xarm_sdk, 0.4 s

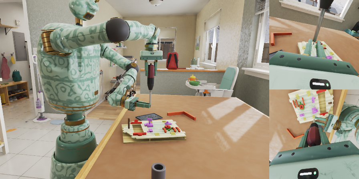R 481 -50 303, 0 0 -100, -96 -27 0, 34. L 469 -46 123, 98 -18 -7, -18 -98 0, 16. Base. Camera 536 -992 410, -15 97 -20, 99 15 0
right.set_servo_cartesian([480.6, -49.5, 302.5, -179.8, 0.1, -74.5])
right.set_gripper_position(265)
left.set_servo_cartesian([469.1, -45.7, 123.4, 179.8, -85.9, -9.9])
left.set_gripper_position(125)
base.move(0.0, 0.0, 0.0)

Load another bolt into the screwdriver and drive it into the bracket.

right.set_servo_cartesian([480.7, -50.4, 312.9, -179.7, 0.2, -74.5])
right.set_gripper_position(188)
left.set_servo_cartesian([463.6, -44.0, 122.5, 173.4, -85.7, -3.5])
